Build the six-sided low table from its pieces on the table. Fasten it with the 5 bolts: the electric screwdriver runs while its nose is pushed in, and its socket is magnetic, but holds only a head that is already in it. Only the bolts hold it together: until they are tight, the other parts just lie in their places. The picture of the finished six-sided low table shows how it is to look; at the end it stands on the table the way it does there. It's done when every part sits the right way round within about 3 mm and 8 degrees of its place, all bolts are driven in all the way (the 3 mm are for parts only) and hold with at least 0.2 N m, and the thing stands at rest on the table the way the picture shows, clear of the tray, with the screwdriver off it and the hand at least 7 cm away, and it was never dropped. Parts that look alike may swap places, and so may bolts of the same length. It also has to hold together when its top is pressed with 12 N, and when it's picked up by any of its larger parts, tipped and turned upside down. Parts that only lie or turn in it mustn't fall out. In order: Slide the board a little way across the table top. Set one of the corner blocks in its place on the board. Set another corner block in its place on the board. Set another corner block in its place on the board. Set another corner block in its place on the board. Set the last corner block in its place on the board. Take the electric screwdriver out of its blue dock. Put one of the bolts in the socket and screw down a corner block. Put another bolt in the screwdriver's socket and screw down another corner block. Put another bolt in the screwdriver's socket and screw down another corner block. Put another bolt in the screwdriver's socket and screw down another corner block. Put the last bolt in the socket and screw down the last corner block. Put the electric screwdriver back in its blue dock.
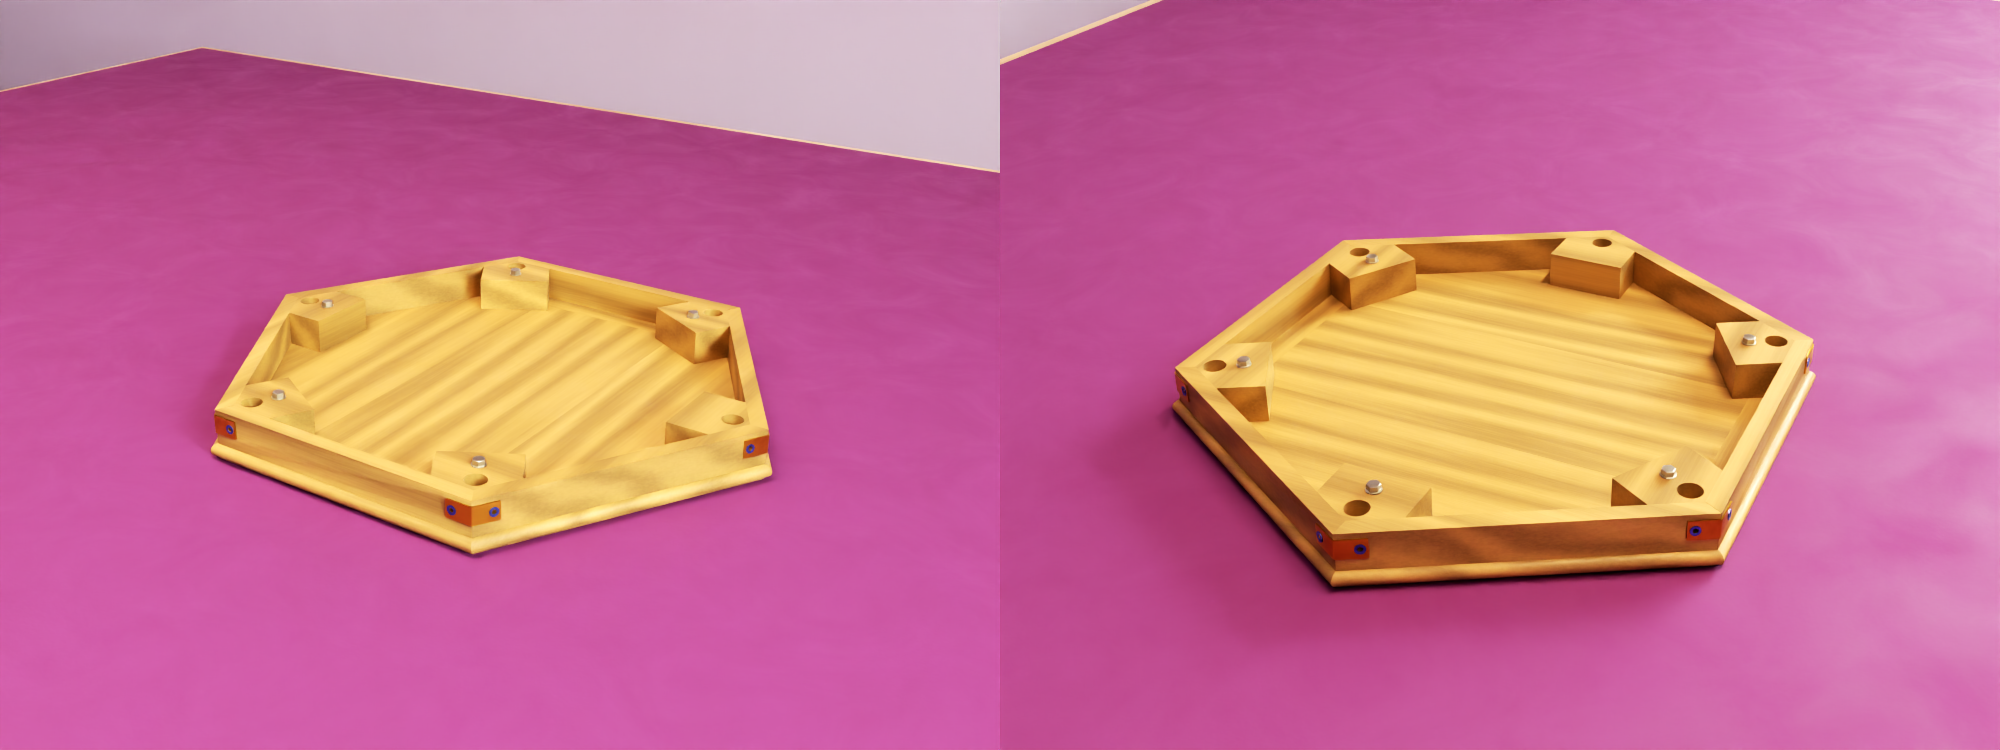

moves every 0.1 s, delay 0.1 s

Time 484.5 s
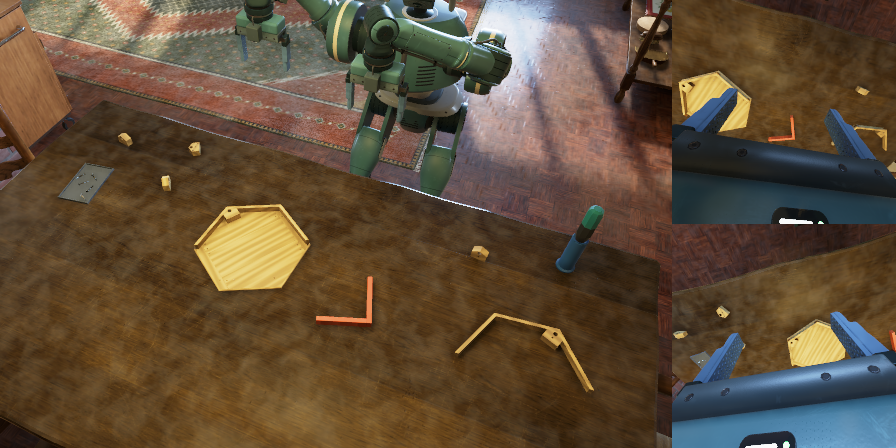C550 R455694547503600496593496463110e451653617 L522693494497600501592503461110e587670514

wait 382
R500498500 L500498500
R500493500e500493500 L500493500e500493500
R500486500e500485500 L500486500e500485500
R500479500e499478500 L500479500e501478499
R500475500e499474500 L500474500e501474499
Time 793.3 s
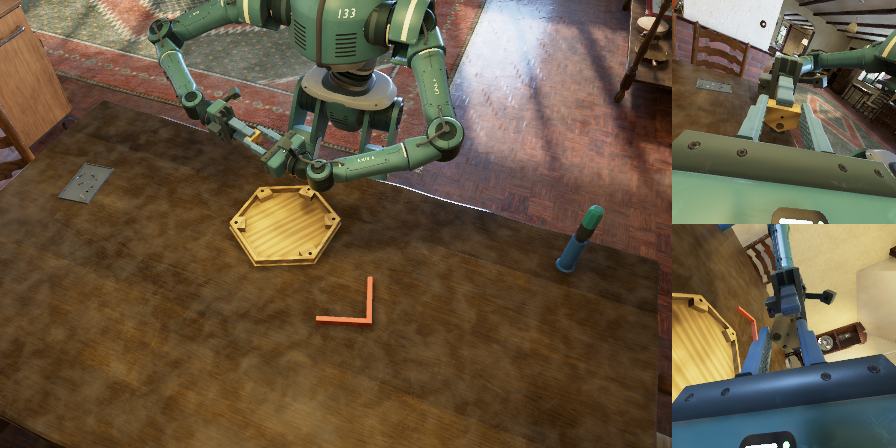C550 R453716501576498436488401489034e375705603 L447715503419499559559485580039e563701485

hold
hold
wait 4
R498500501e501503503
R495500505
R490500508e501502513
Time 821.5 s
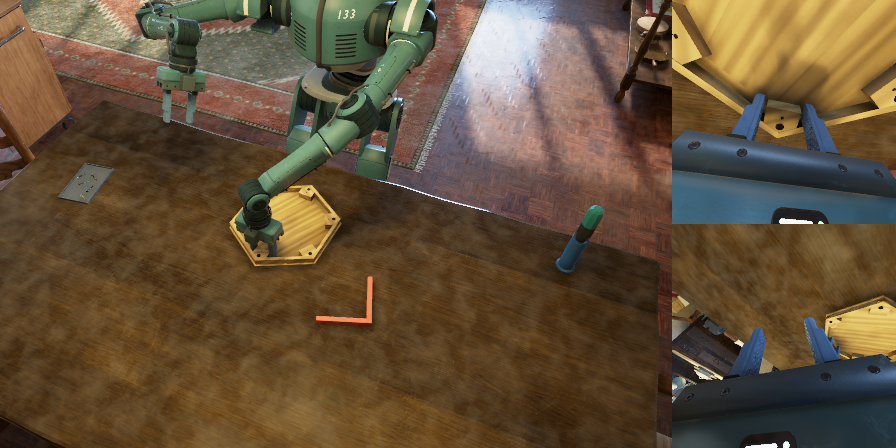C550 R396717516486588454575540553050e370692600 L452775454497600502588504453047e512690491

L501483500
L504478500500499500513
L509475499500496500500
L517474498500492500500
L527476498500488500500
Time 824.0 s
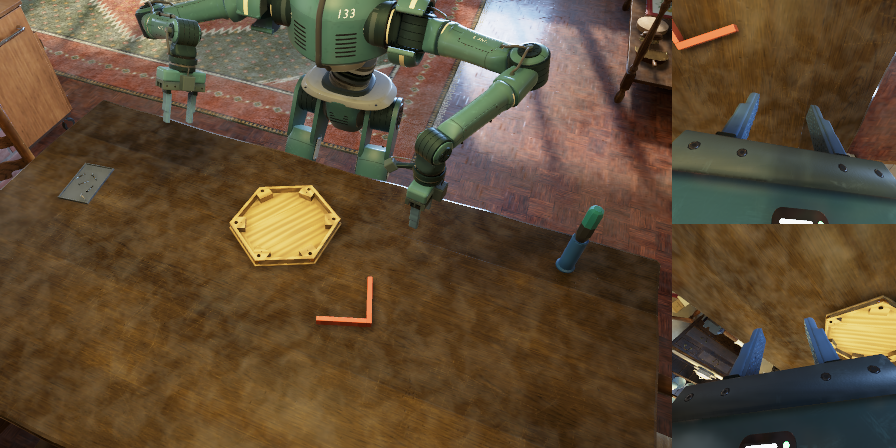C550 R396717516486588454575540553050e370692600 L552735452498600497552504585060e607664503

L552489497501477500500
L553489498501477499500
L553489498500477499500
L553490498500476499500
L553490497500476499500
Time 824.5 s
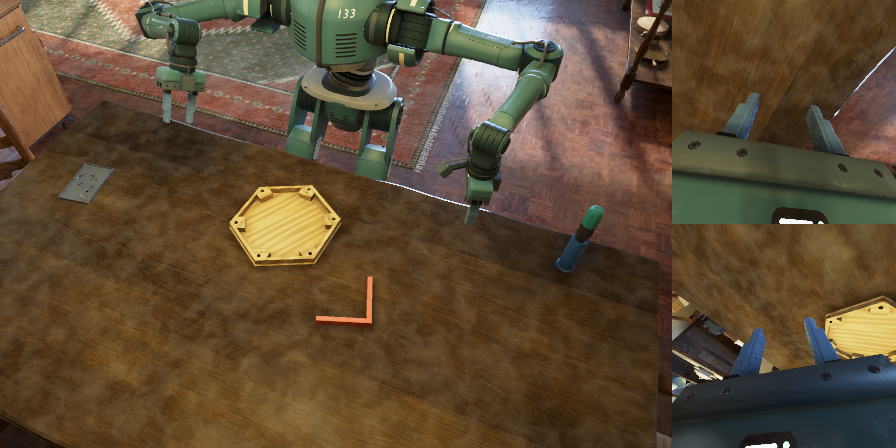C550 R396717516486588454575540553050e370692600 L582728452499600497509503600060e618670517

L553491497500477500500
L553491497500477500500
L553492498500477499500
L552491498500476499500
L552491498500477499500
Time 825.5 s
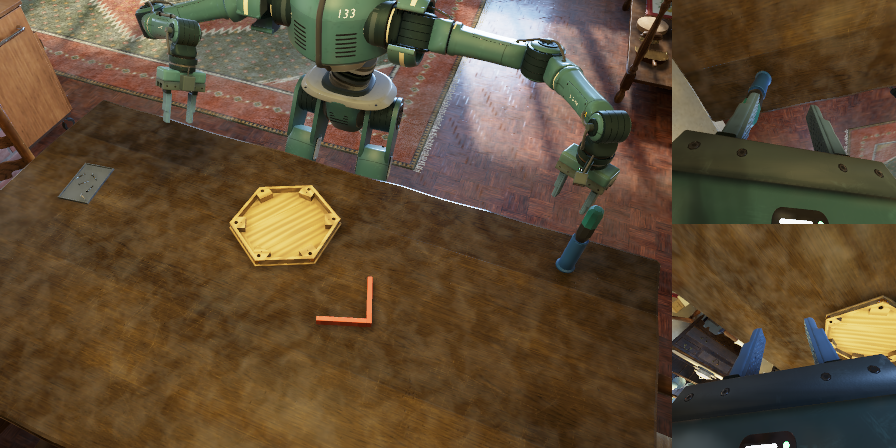C550 R396717516486588454575540553050e370692600 L636719452501600498431502572060e622673523

L531500497500486499500
L522502497500490499500
L512504498500495499500
L505504499
hold
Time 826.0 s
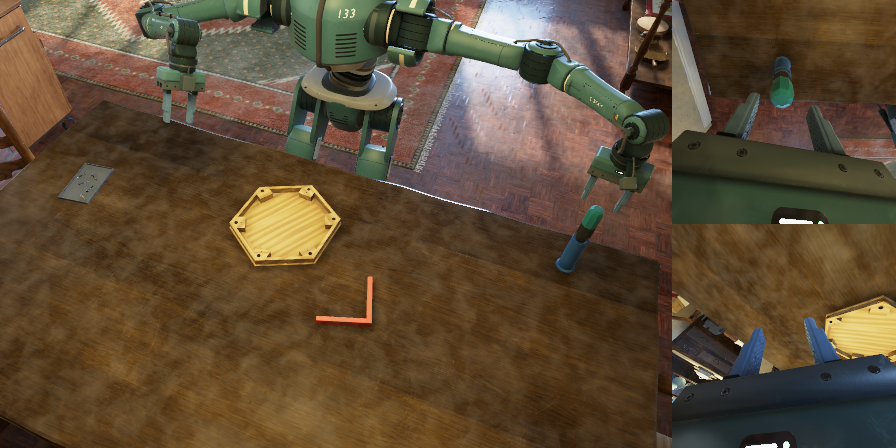C550 R396717516486588454575540553050e370692600 L650719452502600499416502555060e618670517

hold
hold
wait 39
L500501500
L500505500
L501510501500500500490
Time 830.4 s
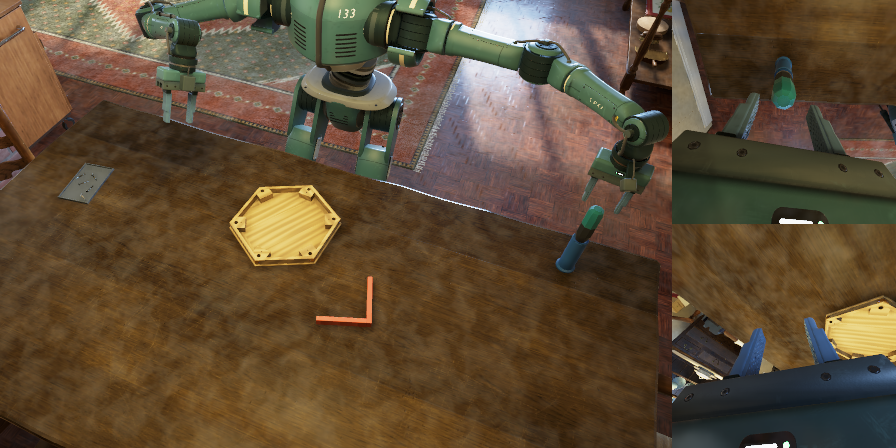C550 R396717516486588454575540553050e370692600 L650719451503600499416503555060e618671517

L501517501500501500500
L501522500
L500526500
L500528500
L500529500
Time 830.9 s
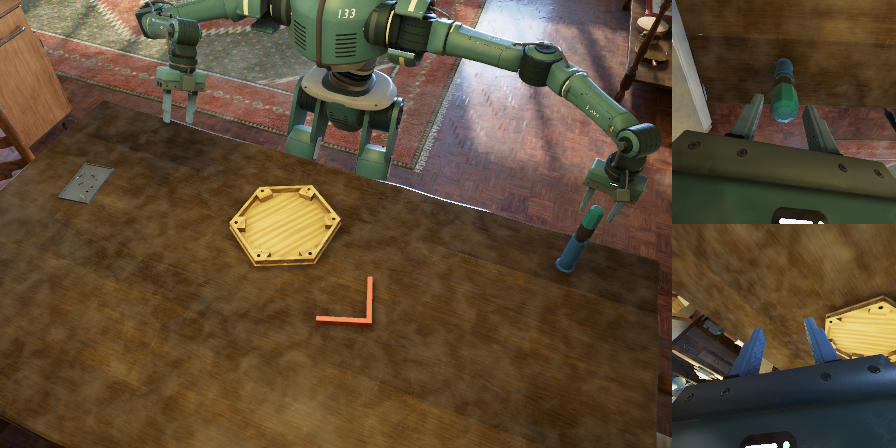C550 R396717516486588454575540553050e370692600 L650729452503600499417503556050e619672517

L500528500
L500525500
L500520500
L500512500
L500505500
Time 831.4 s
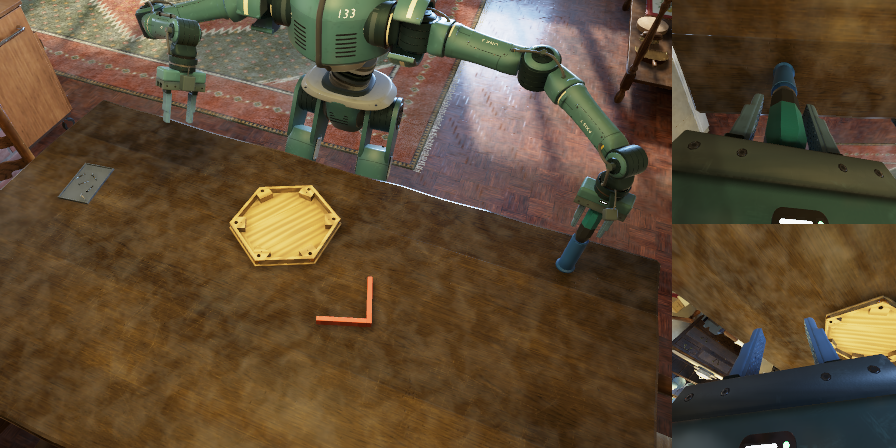C550 R396717516486588454575540553050e370692600 L650742452503600499417503555050e618674516

L500501500
hold
L500500500500501500460
L500500500500500500460
L500500500500500500460
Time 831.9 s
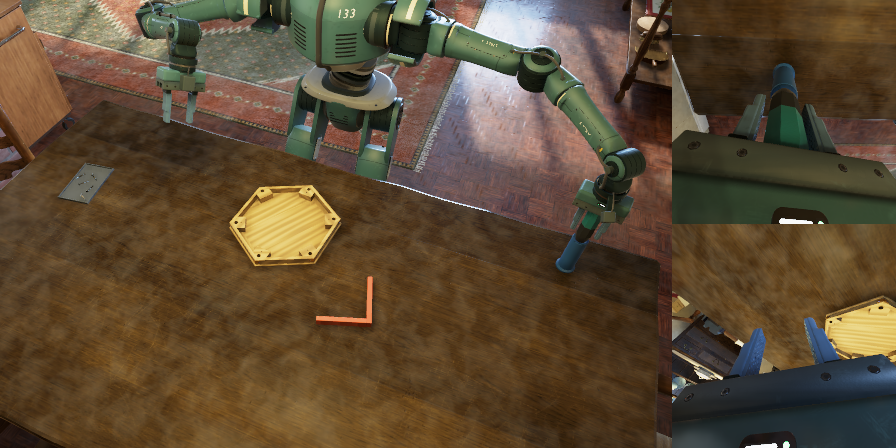C550 R396717516486588454575540553050e370692600 L650744452503600499417503556042e618674516

L500500500500500500463
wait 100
R500500500500500500468
R498502500 L500499500
R496505499502500499500 L500497500
R491511497504499499500 L500491500
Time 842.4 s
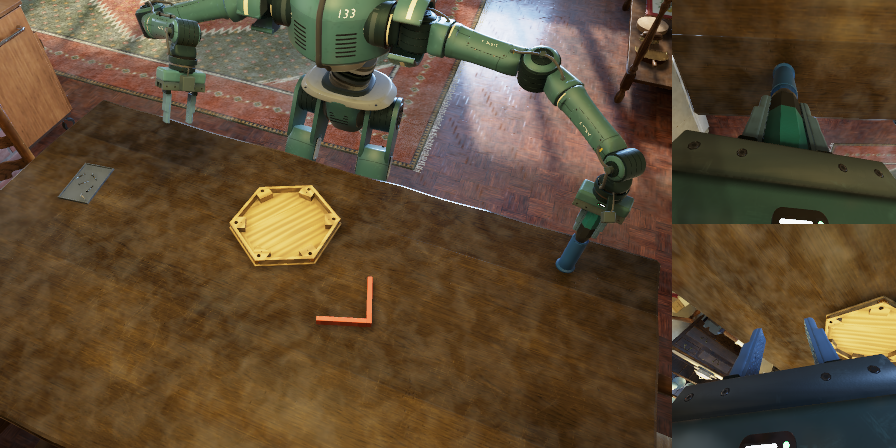C550 R396718516486588455575540553050e370692600 L650744452503600499417503556034e618674516

R485518495507498498500 L500484500
R479526493509498497500 L499475500
R475532492512498496500 L500467500
R473537492513498496500 L500461500
R472540492513498496500 L500458500
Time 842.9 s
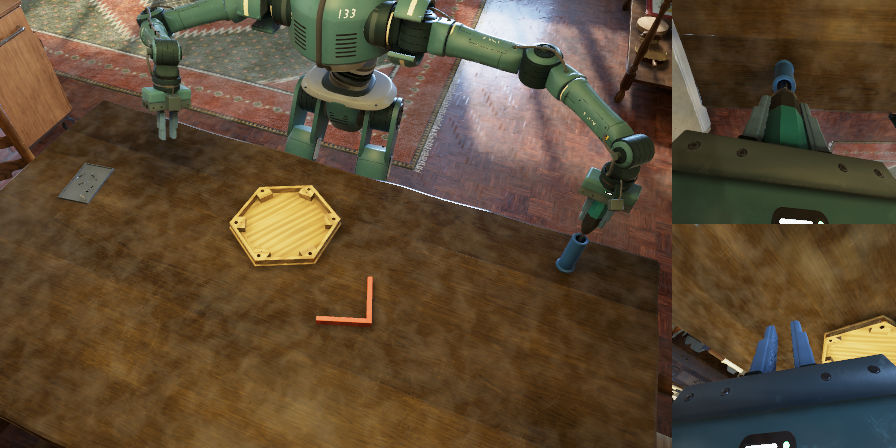C550 R386730513492595469575526561018e371694598 L651732452503600499417503556034e619673518

R473542493512497496500 L498458500
R474543493511497496500 L495458500
R476542493510498496500 L487463502501501500500
R478543494510498496500 L478469503501502501500
R480540494509498497500 L467478505501502501500
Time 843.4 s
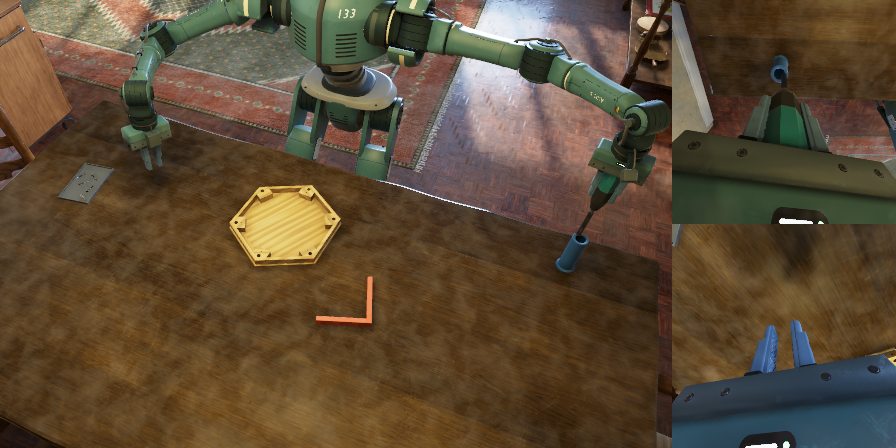C550 R374750510500599488573508568018e373701590 L648713452502600499417502556034e619670517

R483535495508498498500 L457485507502502502500
R487525496505499498500 L449490508503503503500
R492515497503500499500 L446492508503503503500
R496508498502500500500 L445493509503503503500
R498503500 L444494509502503503500
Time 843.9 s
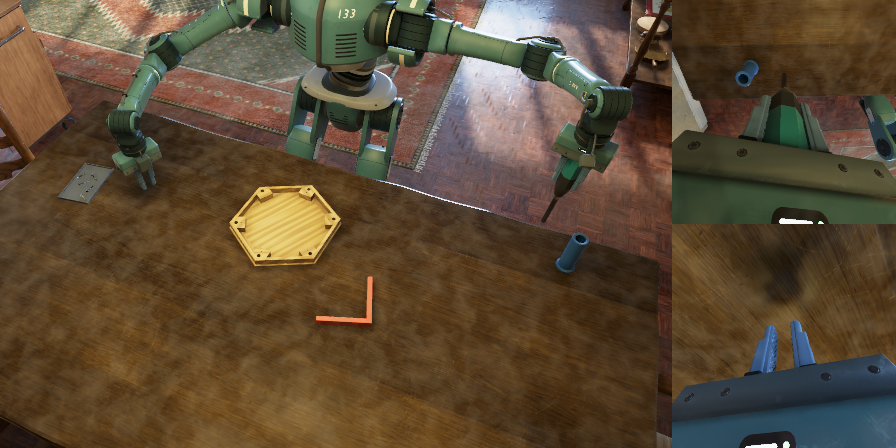C550 R367766508505600501571496570018e377705581 L624705456500600503420498560034e621672522

L444495508502504503500
L445495508503504504500
L445495509503503504500
L446495509503503503500
L445496509503503503500
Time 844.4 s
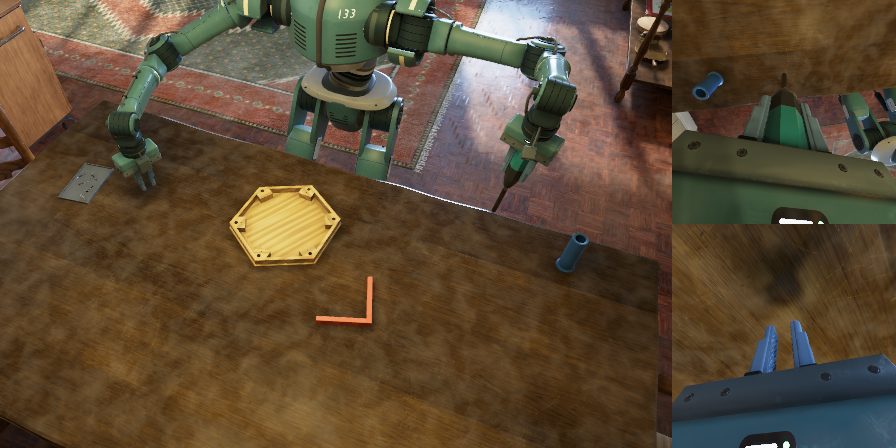C550 R366766508505600501571496570018e377705580 L596703460495600507424492565034e621672521

R500500500 L444496507503503504500e492489486
L444497507502503504500
L444498508502503503500e488487484
L445499509502503503500
L445497508502503504500
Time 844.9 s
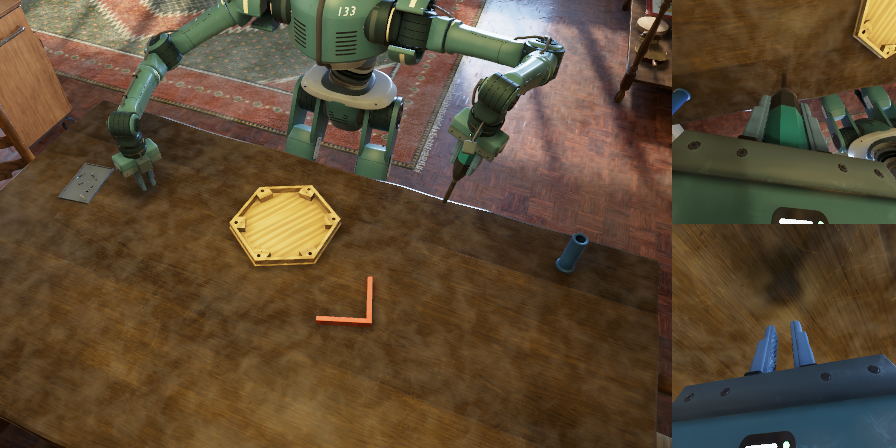C550 R367766508505600501571496570018e378705580 L568702464491599511428486568034e616667514

L445498509503503504500e482487480
L445499508503503504500
L445499508502503503500
L444500508502503503500
L445501509502503504500
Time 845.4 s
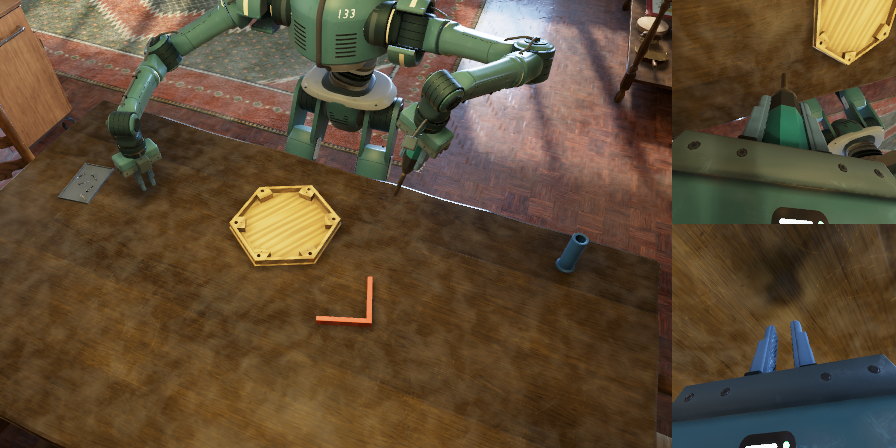C550 R366766508505600501571496570018e377706580 L543701468487598515433480571034e607661503

L445502509502503504500e470489479
L446502509502503504500
L445501508502503503500
L446501508502503504500
L447502507502503504500
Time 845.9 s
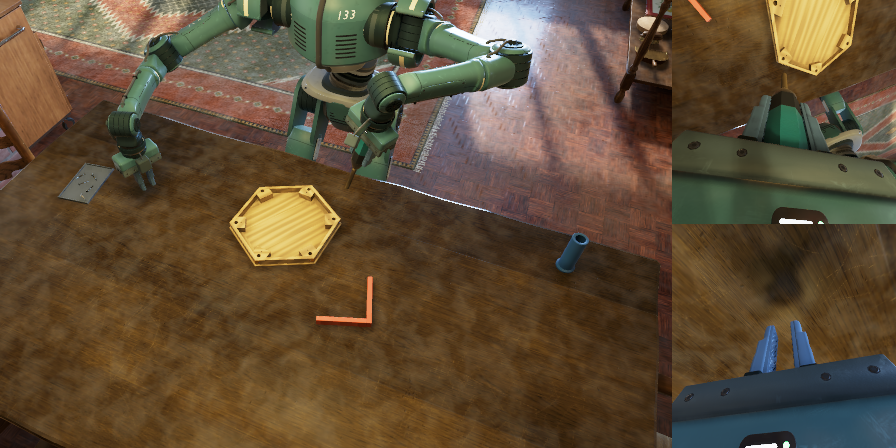C550 R366766508504600501571496570018e377706580 L512703472483597520439474574034e591656492

L452502507502503504500e465494485
L459501506
L470501504501501502500
L480501503
L490500501
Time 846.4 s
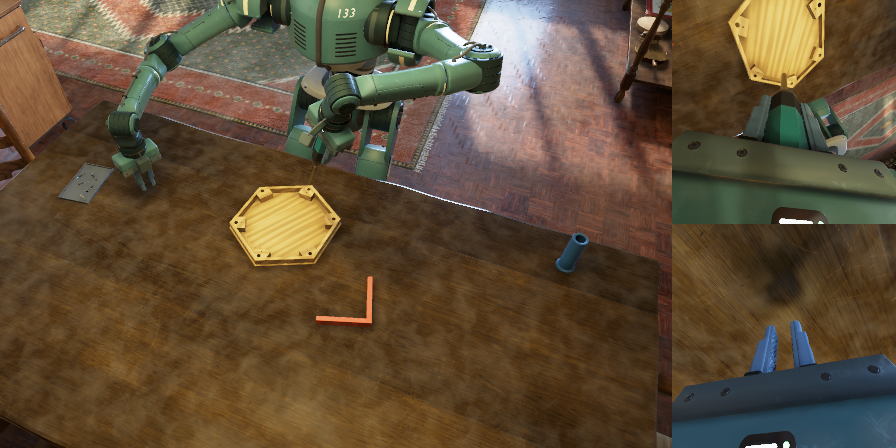C550 R366766508505600501571496570018e377705580 L491704475480595523443469576034e574654485

L496499500500500501500
hold
hold
hold
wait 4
B500496500
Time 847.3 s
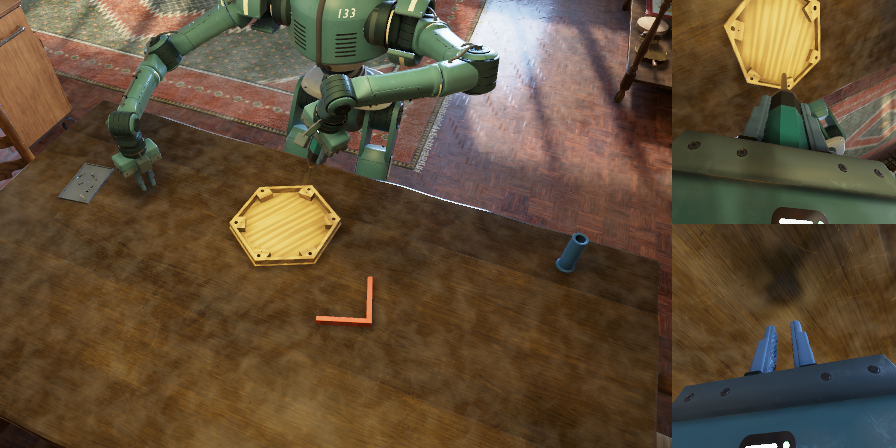C550 R366766508505600501571496570018e377705580 L489704475479595523443469576034e572654484

B500491500
L499498501 B500485500
B500480500
B500475500
B500471500
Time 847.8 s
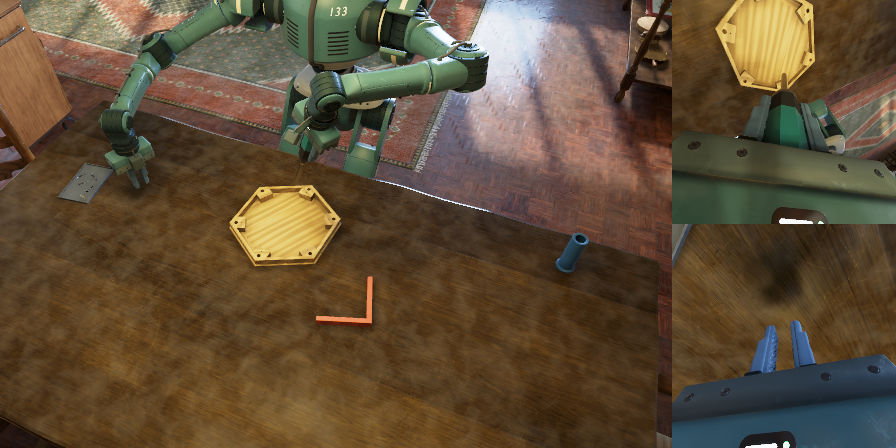C550 R360766510504600501571496570018e372705582 L483704478479595523443468576034e567654486

B500467500
B500465500
L500499500 B500464500
B500463500
B500462501
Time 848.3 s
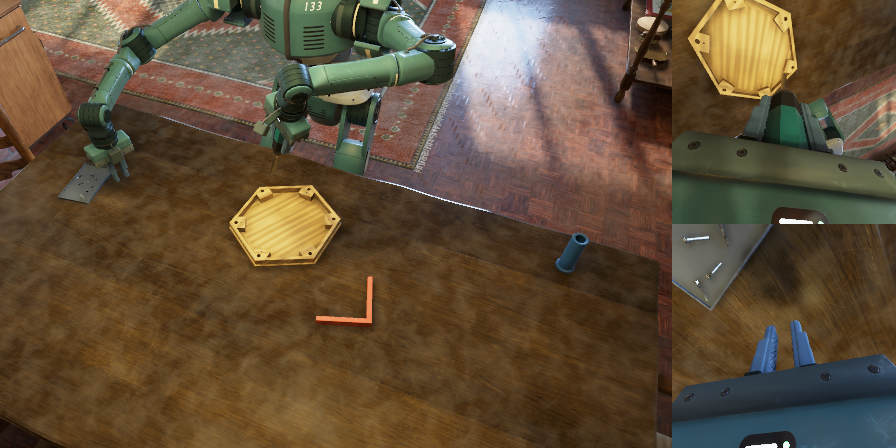C550 R346766516505600501571496570018e357705589 L468704484479595523443469576034e551654493

B500463501
B500465500
B500468500
B500472500
B500476500
